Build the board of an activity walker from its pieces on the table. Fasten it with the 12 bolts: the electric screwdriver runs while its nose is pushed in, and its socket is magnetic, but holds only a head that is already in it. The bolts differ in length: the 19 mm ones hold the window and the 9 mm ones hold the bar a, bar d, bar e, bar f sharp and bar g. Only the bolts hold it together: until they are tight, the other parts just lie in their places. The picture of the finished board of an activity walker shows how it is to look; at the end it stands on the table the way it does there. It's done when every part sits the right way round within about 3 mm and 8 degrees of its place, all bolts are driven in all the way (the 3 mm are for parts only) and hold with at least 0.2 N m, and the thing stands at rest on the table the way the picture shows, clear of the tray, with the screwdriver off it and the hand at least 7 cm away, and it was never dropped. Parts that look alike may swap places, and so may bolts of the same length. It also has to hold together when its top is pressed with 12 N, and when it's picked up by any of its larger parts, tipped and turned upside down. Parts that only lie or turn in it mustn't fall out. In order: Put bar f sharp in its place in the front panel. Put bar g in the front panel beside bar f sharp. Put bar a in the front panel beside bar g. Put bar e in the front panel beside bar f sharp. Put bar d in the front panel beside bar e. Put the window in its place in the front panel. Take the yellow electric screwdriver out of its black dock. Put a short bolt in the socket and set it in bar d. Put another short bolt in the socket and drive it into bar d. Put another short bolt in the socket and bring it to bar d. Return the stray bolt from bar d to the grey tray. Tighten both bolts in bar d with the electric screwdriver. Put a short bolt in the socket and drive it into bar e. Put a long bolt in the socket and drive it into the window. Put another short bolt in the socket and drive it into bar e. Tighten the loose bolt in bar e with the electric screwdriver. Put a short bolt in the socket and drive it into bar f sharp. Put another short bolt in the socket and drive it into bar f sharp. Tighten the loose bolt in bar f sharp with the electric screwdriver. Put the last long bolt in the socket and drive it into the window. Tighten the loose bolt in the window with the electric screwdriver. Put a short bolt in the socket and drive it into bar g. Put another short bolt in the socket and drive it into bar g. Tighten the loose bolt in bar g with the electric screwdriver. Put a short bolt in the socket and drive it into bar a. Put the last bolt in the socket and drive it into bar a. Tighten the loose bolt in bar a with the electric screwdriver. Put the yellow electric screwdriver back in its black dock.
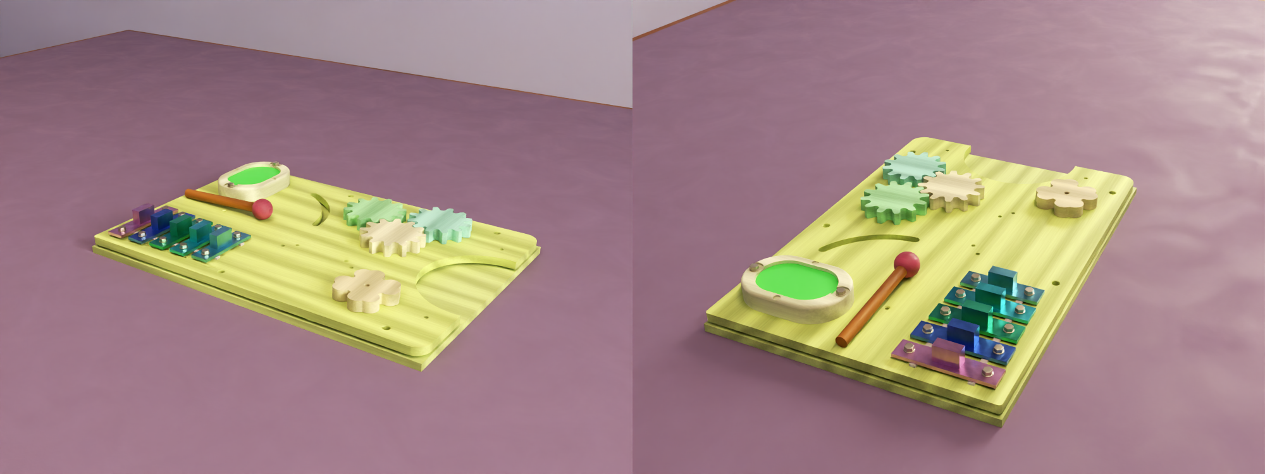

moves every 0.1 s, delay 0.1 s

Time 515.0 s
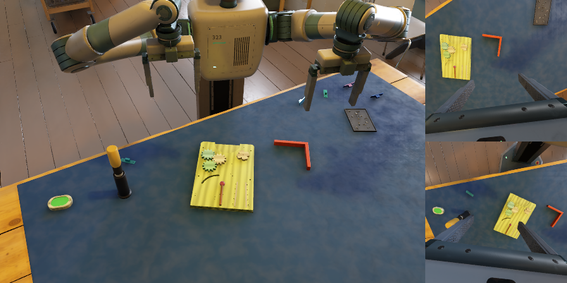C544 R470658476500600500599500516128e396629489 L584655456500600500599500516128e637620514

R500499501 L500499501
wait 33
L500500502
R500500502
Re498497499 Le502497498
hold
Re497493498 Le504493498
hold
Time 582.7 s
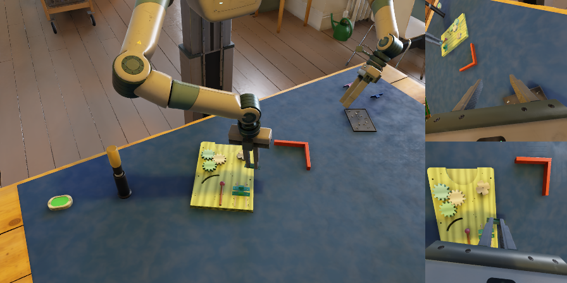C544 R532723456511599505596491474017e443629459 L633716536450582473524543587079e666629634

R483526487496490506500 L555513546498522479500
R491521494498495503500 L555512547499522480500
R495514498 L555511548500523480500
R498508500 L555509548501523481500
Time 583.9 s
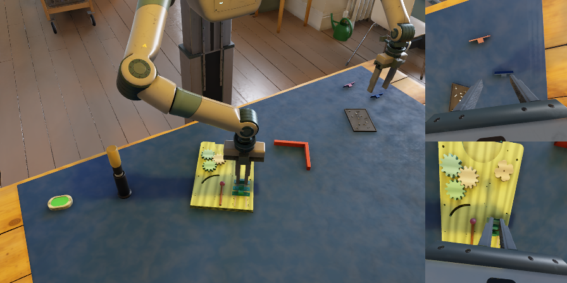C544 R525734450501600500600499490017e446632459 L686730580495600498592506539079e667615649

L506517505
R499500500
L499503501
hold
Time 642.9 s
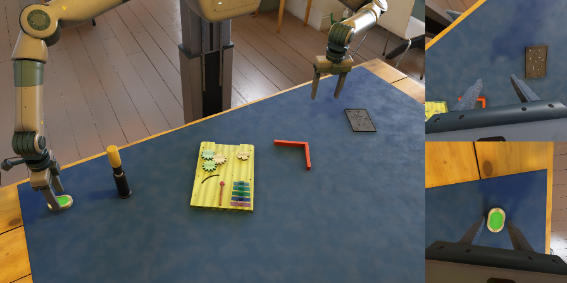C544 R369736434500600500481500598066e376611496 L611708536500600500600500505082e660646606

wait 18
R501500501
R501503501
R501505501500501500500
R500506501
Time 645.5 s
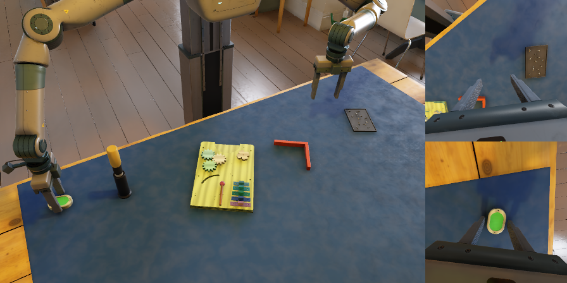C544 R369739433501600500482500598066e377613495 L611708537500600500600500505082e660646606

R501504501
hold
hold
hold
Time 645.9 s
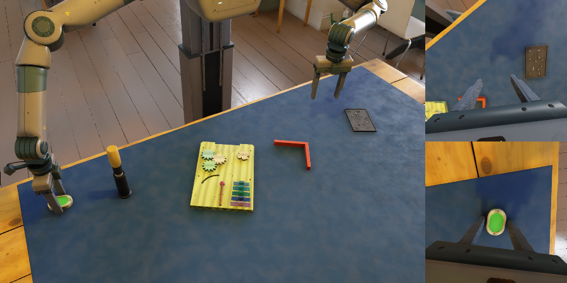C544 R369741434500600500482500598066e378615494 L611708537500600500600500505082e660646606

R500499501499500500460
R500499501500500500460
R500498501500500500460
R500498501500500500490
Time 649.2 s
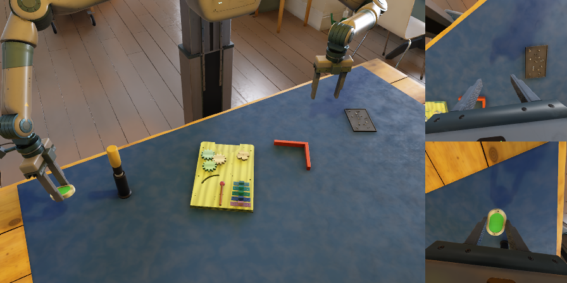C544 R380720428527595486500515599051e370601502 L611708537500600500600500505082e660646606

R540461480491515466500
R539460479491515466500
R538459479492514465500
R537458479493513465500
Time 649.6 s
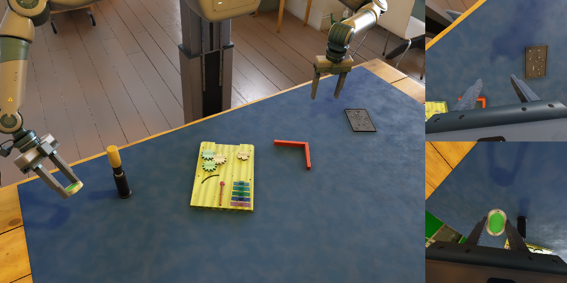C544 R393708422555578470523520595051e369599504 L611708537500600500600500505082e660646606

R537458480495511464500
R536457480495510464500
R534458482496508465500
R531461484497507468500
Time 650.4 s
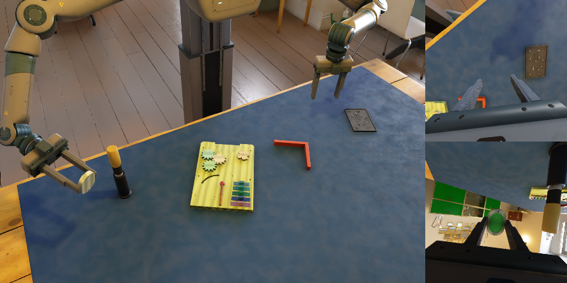C544 R412686410585526453548501588051e372608500 L611708537500600500600500505082e660646606

hold
hold
hold
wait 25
B500500503
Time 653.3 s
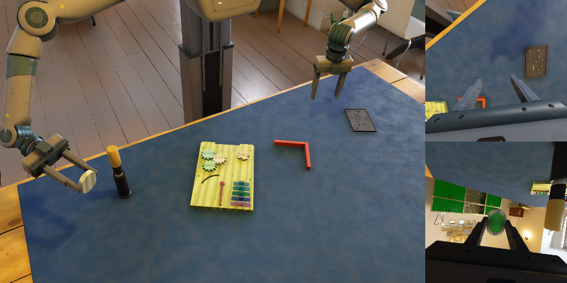C544 R413685410585522453549499587051e373609500 L611708537500600500600500505082e660646606

B500501514
B501502530
R502498502 B501504546
B501505559
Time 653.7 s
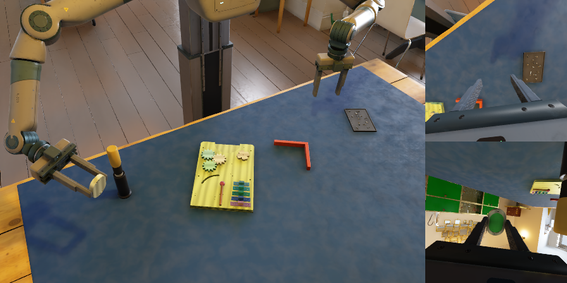C544 R425685405588522458544499590051e377609495 L614707543500600500599500510082e660646612

B501505567
B501505570
B501505569
B501505563
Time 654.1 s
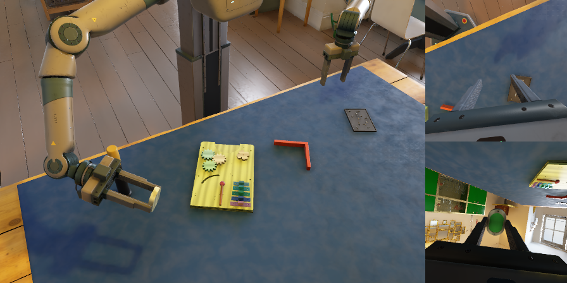C544 R467685394594522475526499597051e401609473 L626708566500600500596500529082e658646641

B501504553
B501503539
B501501522
hold
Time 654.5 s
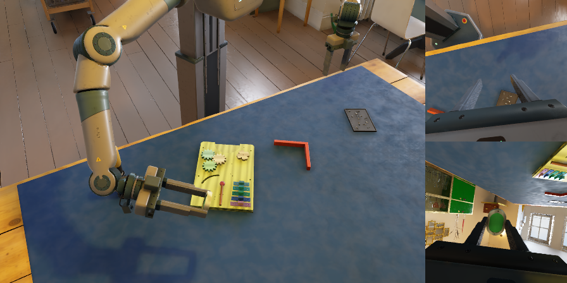C544 R498685391597522489512499599051e424609459 L632708583500600499591500542082e651646665

hold
hold
hold
hold
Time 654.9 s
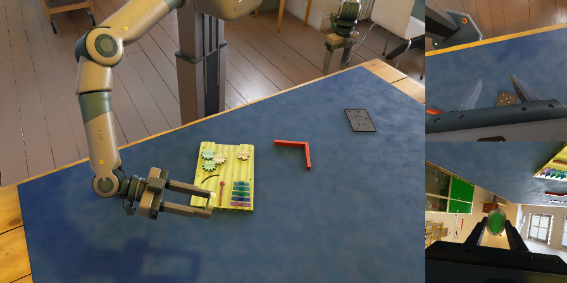C544 R498685390597522489511499599051e426609458 L631708583500600500590500543082e651646666

hold
hold
hold
hold
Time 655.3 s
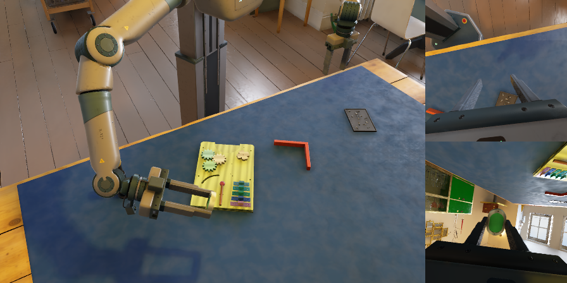C544 R498685390597522489512499599051e426609458 L632708583500600500590500543082e651646666

hold
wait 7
R500500503497499502500
R500502505493498504500
R500506509486496508500
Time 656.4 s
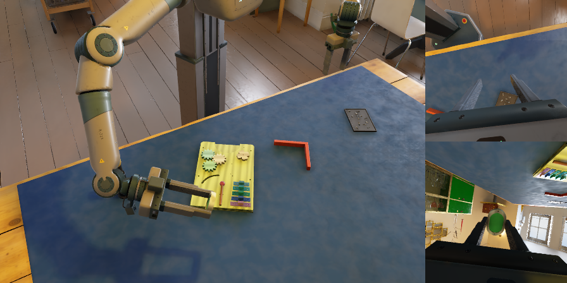C544 R498685391597523489511500599051e426609458 L632708583500600500590500543082e651646666

R499510513480494511500
R499514517475491515500
R499517519471489517500
R499518519469487519500
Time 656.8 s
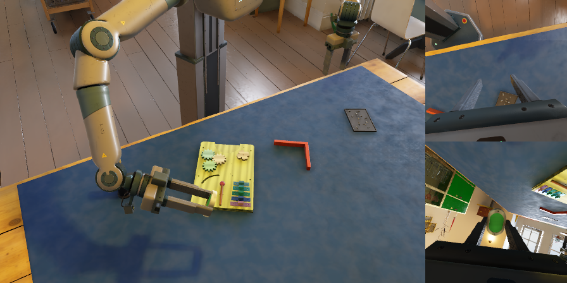C544 R498689394594533489503523597051e424605459 L632708583500600500590500543082e651646666

R498518520469485519500
R498518520470484519500
R498517520470482519500
R498517520471481519500
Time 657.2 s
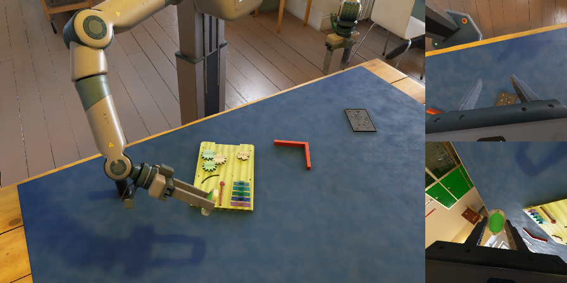C544 R498695400587548490480553582051e421599460 L632708583500600500590500543082e651646666

R498516520472480519500
R497516521473478519500
R497515521474477519500
R496515520474476518500
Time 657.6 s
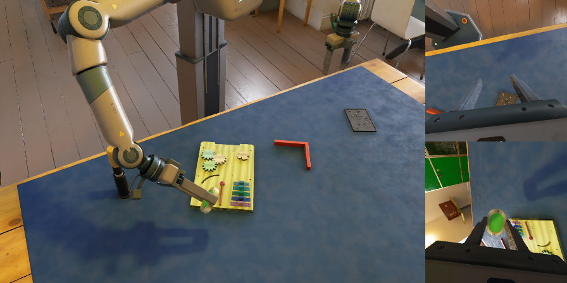C544 R497701406577563492451568555051e419594461 L632708583500600500590500543082e651646666

R496515519475475518500
R496515520477474518500
R496515520478473518500
R496515519480472518500
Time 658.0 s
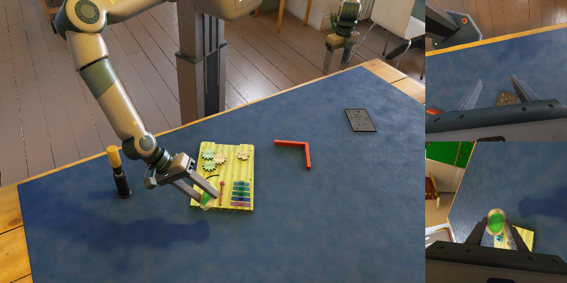C544 R496707412565575493427565519051e418591462 L632708583500600500590500543082e651646666

R496516519481470518500
R497516519482469518500
R497516520483468517500
R496515520484468517500
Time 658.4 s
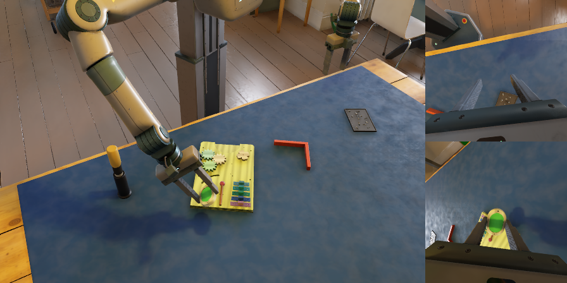C544 R495712418551586495415549480051e419590461 L632708583500600500590500543082e651646666

R495515521485467517500
R495515520487467517500
R496515520488466517500
R497515519490466517500
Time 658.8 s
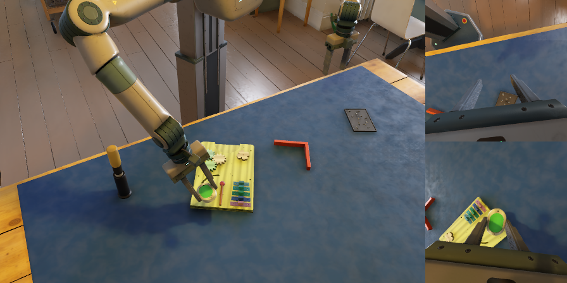C544 R494717425536593497423528443051e420592460 L632708583500600500590500543082e651646666

R495515519491465517500
R496514519493465517500
R496514520495464516500
R497515520497464516500
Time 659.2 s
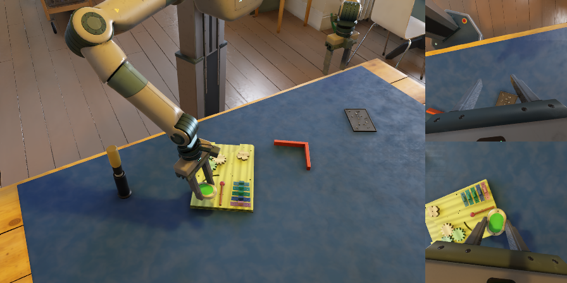C544 R493722431519598498447509415051e422598459 L632708583500600500590500543082e651646666

R496517519498465515500
R497521516499470513500e515532495
R498524512500477510500
R499523508500486507500
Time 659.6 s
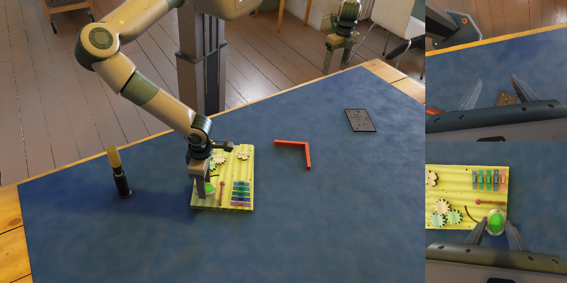C544 R492729436504600500481501402051e425608458 L632708583500600500590500543082e651646666

R499519505
R499513503
R499508502
hold
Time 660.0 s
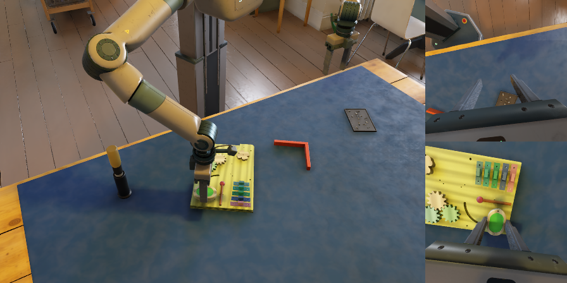C544 R492735437499600500490500400051e428615458 L632708583500600500590500543082e651646666

hold
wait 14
R500499501
R500500501499500499500
R500501501
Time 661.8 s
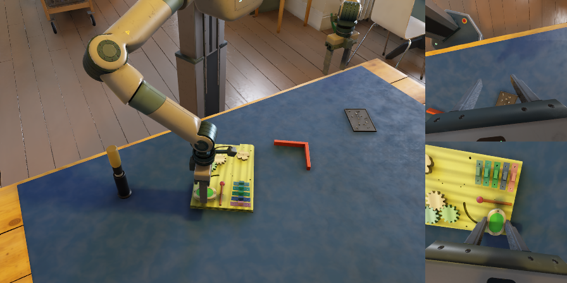C544 R492736437499600500490500400051e429615458 L632708583500600500590500543082e651646666

R500501501
R500501501
R500501501
hold
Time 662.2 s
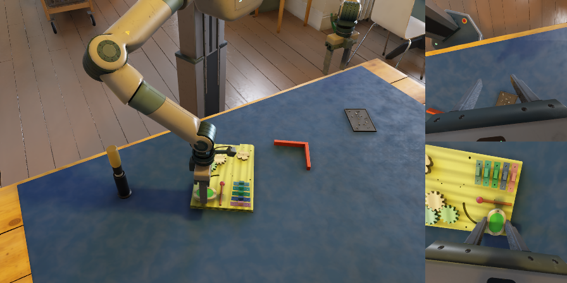C544 R492736437500600500490500400051e429615458 L632708583500600500590500543082e651646666

R499501501
hold
R499501501
hold
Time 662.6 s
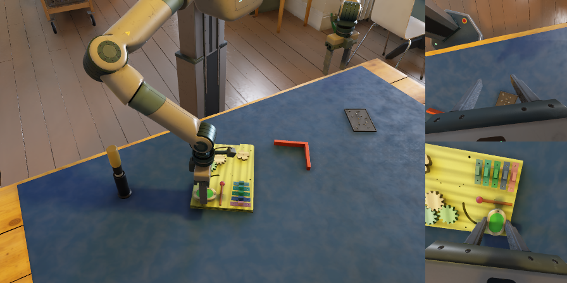C544 R492737437500600500490500400051e429616458 L632708583500600500590500543082e651646666

hold
R499499500
hold
R500499500
R500500501499500500500
hold
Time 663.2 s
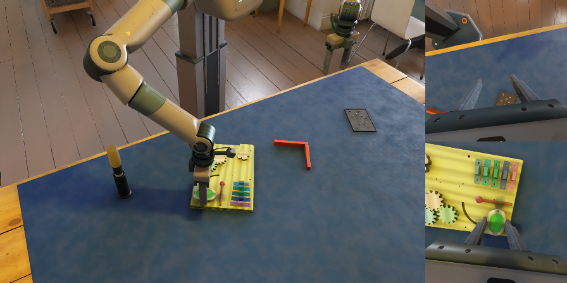C544 R492737437500600500490500400051e429616458 L632708583500600500590500543082e651646666

hold
R499501502
hold
hold
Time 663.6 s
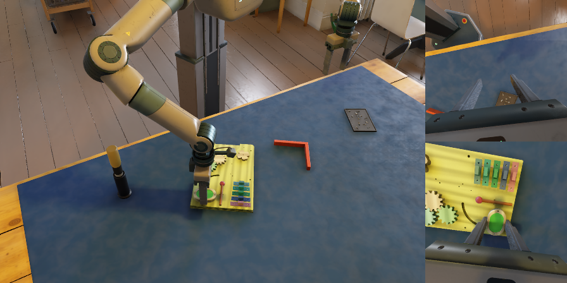C544 R492738437500600499490499401051e429616458 L632708583500600500590500543082e651646666

R499500501
R499501501
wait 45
R499501501500500500515
R499501501500500500510
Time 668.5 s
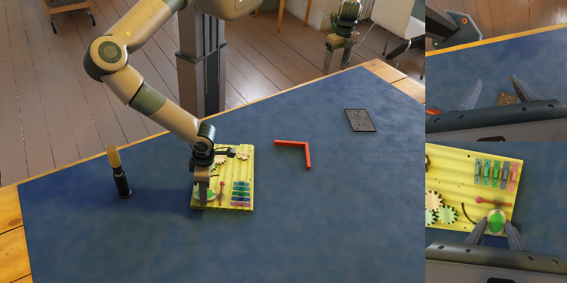C544 R492738437500600499490499401051e429616458 L632708584500600500590500543082e651646666

hold
R500495500
R500488500
R500473500
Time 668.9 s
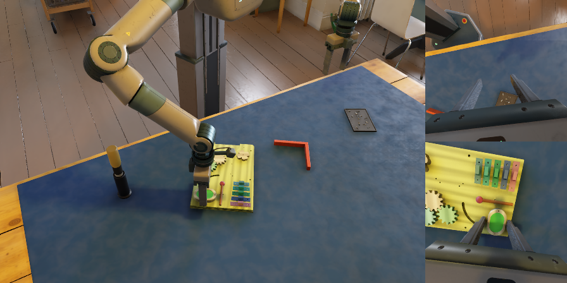C544 R492738438500600499490499401061e429616458 L632708584500600500590500543082e651646666

R500457500
R499441501
R499431501
R499426501
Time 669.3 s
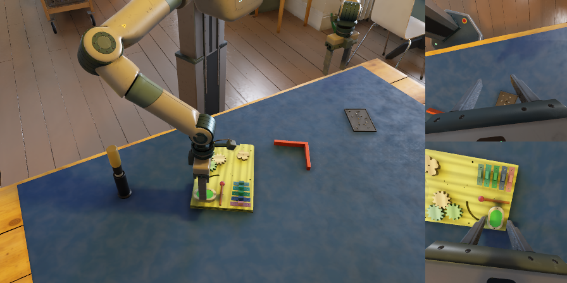C544 R492727437500600498490498401061e426608458 L632708583500600500590500543082e651646666

R499425500
R500424500
R501425501
R501429502
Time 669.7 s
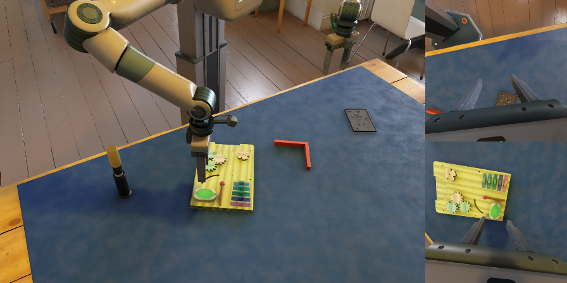C544 R491703437500600498490498401061e421593460 L632708583500600500590500543082e651646666

R500435503
R500448503
R500462502
R500478501
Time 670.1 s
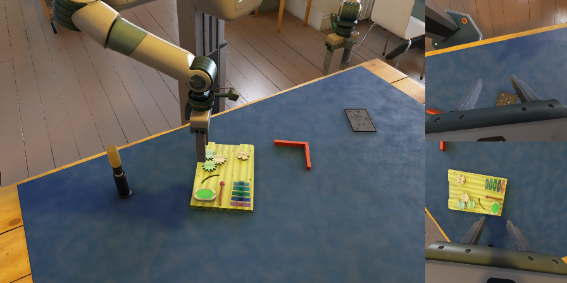C544 R491682437500600498490498401061e417581464 L632708583500600500590500543082e651646666

R500489501
hold
hold
hold
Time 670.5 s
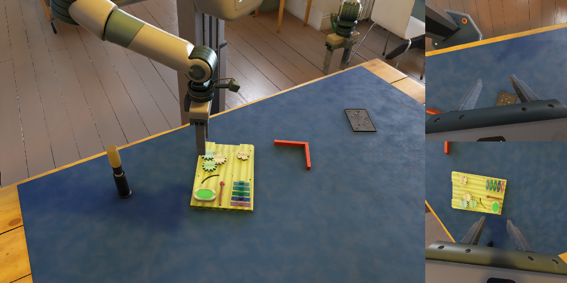C544 R492677437500600499490499401061e417579465 L632708583500600500590500543082e651646666

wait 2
B500500499
B500499491
B500498476
B499497459
B498496446
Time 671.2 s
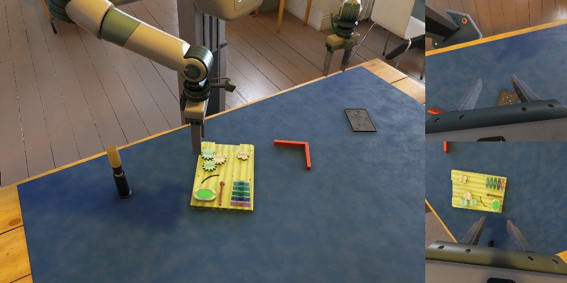C544 R487676438499600499487499401061e412579467 L631708580500600499592500540082e652646661

B498495436
B499494430
B499494429
B498495434
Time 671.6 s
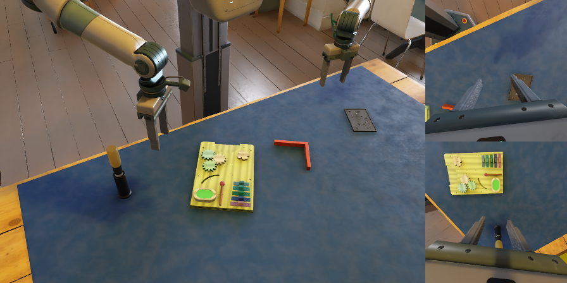C544 R455677443499600499470499405061e388579486 L623708558500600500597500523082e659646634

B498496443
B499497456
B500498473
hold
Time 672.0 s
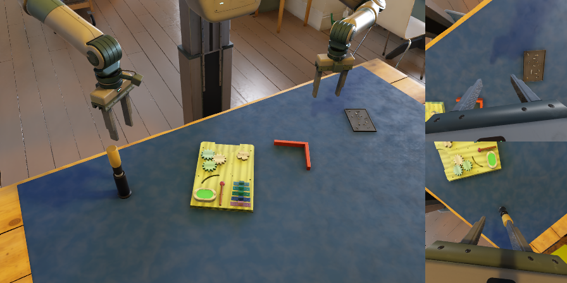C544 R428677454499600499454499411061e368579507 L612708538500600500600500507082e660646608

hold
hold
hold
hold
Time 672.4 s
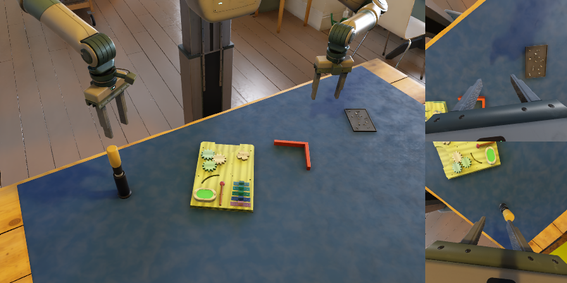C544 R426677455499600499453499412061e367579509 L611708536500600500600500505082e660646605

hold
hold
hold
hold
hold
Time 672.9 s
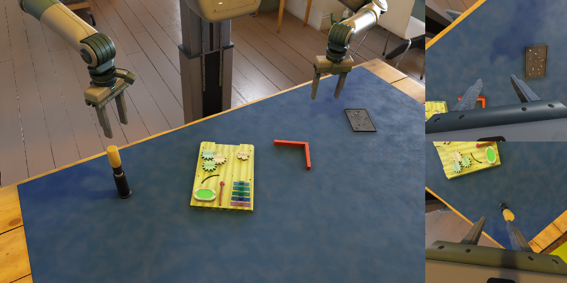C544 R425677455499600499453499412061e367579509 L611708536500600500600500505082e660646605

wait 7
R499500499500501500500 L502500501500501500460
R498502495500503500500 L505502500500504500460
R495506487500505499500 L512505499500509500460
R491510477500508499500 L520509498500515500478
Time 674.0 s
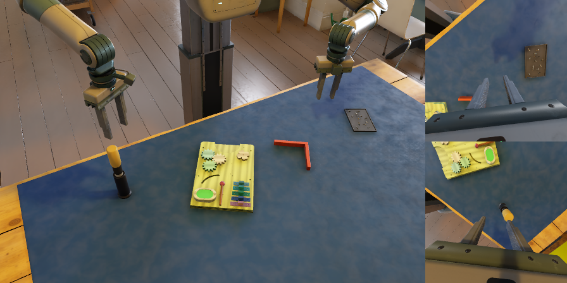C544 R425677454499600499451499413061e367579509 L612708536500600500600500503042e660646605

R490511473500509499500 L530513498500521500500
R490510475500509500500 L538516497500527500500
R493506483500506500500 L543519496500531500500
R496503492 L546521496499533500500
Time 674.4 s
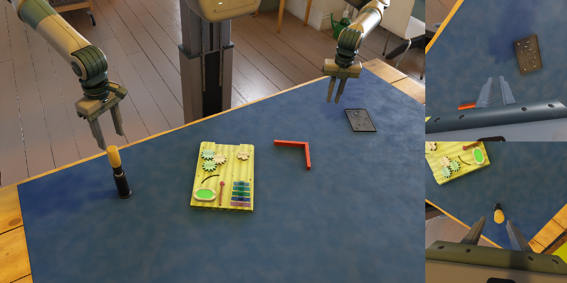C544 R422681445500600500443500418061e368584506 L621712535500600500598500479020e662642608

L547522496499534500500
R499499501499501500500 L546522496499534500500
R500499501 L544521496499533500500
L540519496499530500500
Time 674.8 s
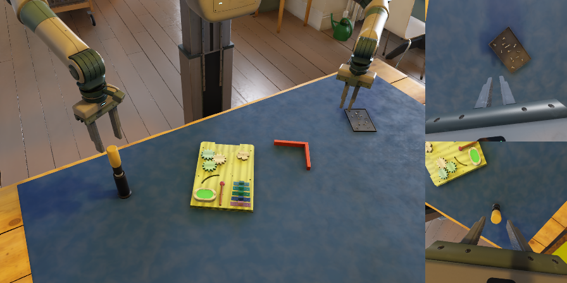C544 R421681444500600500442500419061e368586505 L636720533499600500583501444020e664638612

L533515497500524500500
L524510498500517499500
L515506499499511499500
hold
